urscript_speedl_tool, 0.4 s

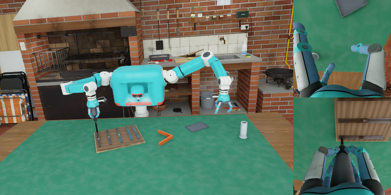R -418 627 1461, -1 100 1, -49 0 -87, 22, tips 0 -17 123, 16 0 123, 0 19 122, -18 0 123. L 494 651 1460, 0 100 0, -68 0 73, 60, tips 0 37 117, 96 0 109, 0 -36 117, -96 0 109. Base. Camera 1543, -2 33 94, 100 7 0

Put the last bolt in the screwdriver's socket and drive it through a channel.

speedl(in_tool([0.000, -0.002, 0.014, 0.00, 0.00, 0.00]), a=5) # right
rq_move(241) # right
set_thumb([0.000, 0.000, 0.000]) # right
set_index([0.003, 0.000, 0.002]) # right
set_middle([0.000, 0.000, 0.000]) # right
set_ring([0.000, 0.000, 0.000]) # right
speedl(in_tool([0.000, 0.000, 0.000, 0.00, 0.00, 0.00]), a=5) # left
rq_move(134) # left
set_thumb([0.000, 0.000, 0.000]) # left
set_index([0.000, 0.000, 0.000]) # left
set_middle([0.000, 0.000, 0.000]) # left
set_ring([0.000, 0.000, 0.000]) # left
set_base([0.000, 0.000, 0.000])
